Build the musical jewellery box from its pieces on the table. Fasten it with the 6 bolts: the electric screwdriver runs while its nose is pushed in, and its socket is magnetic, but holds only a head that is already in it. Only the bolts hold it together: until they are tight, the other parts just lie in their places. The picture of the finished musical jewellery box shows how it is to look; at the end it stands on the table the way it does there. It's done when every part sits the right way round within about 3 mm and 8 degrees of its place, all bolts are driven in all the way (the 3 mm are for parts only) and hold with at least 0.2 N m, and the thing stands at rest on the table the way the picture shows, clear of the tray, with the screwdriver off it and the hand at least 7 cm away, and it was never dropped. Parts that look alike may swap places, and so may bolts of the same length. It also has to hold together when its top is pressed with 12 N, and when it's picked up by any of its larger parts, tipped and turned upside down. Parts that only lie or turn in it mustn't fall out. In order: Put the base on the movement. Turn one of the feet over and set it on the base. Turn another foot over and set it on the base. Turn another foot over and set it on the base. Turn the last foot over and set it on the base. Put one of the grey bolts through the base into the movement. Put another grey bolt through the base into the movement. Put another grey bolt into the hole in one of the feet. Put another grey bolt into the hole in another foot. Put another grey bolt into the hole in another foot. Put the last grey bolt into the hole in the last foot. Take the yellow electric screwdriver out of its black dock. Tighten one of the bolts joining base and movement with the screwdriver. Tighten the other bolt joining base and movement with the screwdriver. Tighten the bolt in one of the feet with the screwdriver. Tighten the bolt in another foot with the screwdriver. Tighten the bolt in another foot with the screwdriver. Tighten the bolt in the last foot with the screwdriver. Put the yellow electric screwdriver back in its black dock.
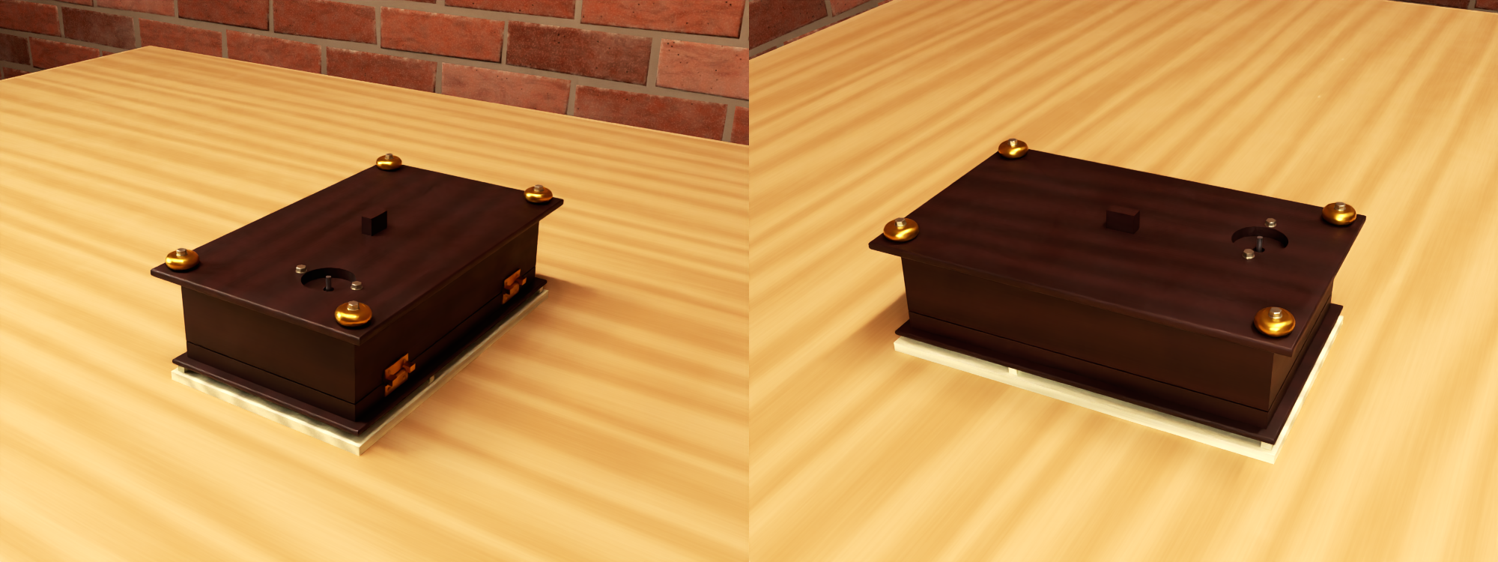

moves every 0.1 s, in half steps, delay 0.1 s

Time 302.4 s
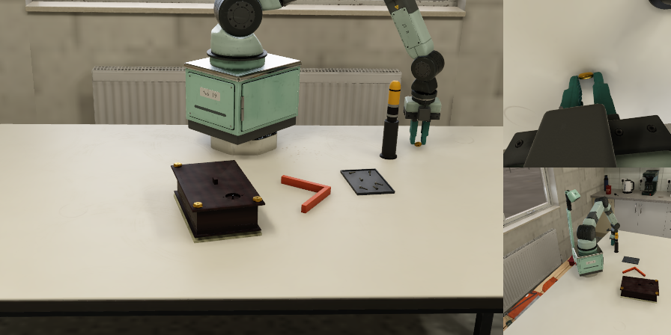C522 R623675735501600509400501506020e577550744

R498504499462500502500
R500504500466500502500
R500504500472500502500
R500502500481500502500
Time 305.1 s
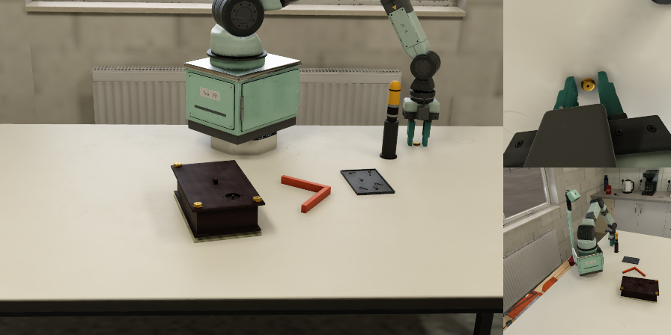C522 R623677736500600500400500506031e576553751

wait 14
R499500497
hold
hold
R500500500500500500494
hold
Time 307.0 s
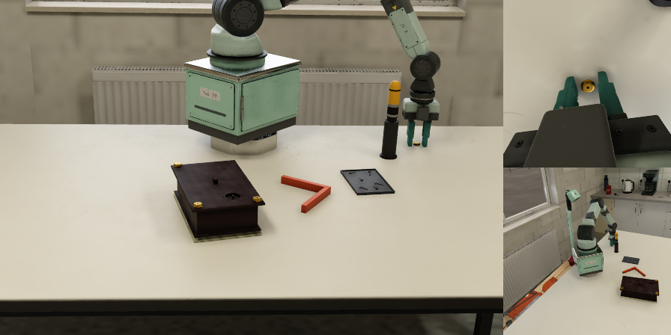C522 R622677736500600500400500506031e576553751

hold
R500500500500500500494
hold
R500500500500500500494
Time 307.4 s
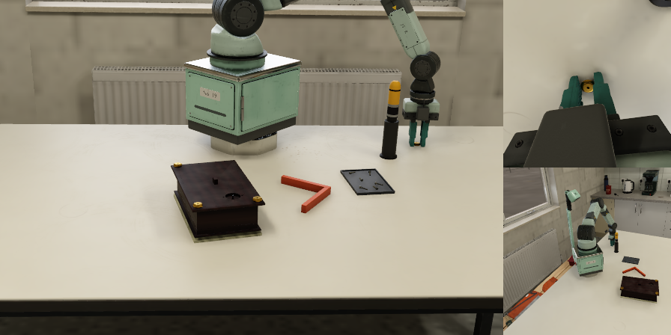C522 R622677736500600500400500506020e576553751

hold
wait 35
R500484500
R500462496
R502458468
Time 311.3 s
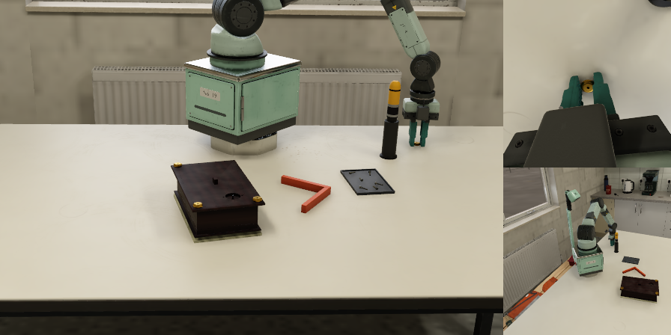C522 R622676736500600500400500506020e576552751

R504466436
R503478410
R504486400e509494440
R502490393
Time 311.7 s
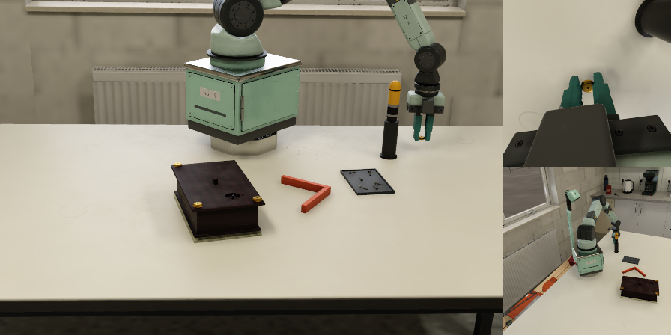C522 R623669725500600500400500506020e575546744

R501492396
R501492392
R498496397
R490494396
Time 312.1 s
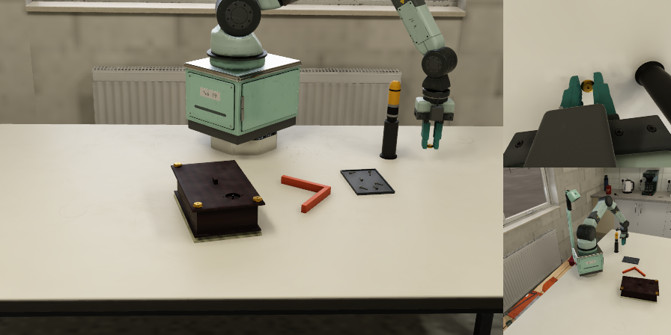C522 R623667702500600500400500506020e577547730

R480488397
R469486397
R461488401500498500500
R450490405
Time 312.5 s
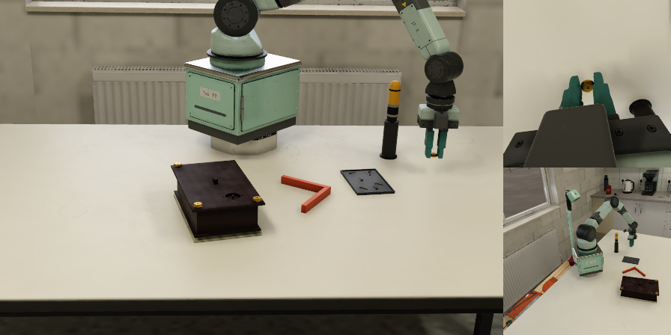C522 R619665680501600500400501506020e576547715

R442490413e480486444
R435488418
R430486424
R425484429
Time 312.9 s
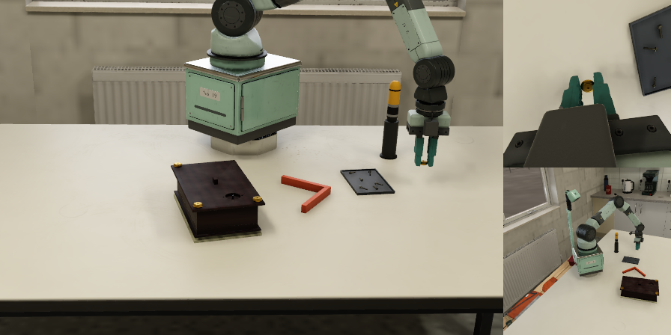C522 R608663661501600500400501505020e571543703

R421486429
R417486432
R417486436
R409484439
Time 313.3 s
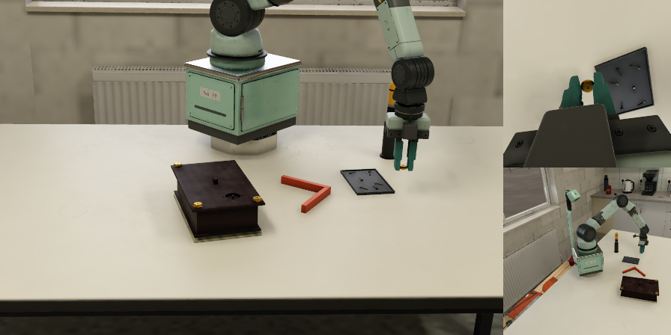C522 R591660646501600500400501505020e564538691

R407486444
R405484453500498500500
R401484457
R400484463
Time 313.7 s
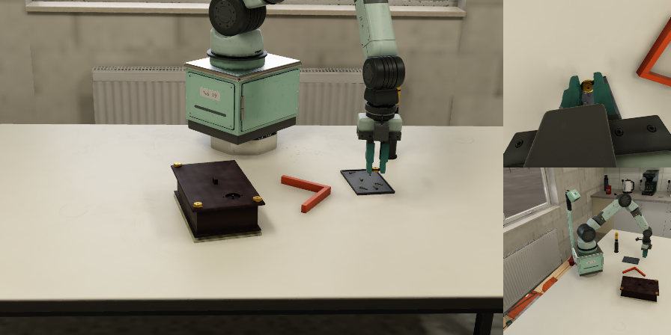C522 R575657636501600500400501505020e553533681

R403486471
R399486480
R397486488
R396488499
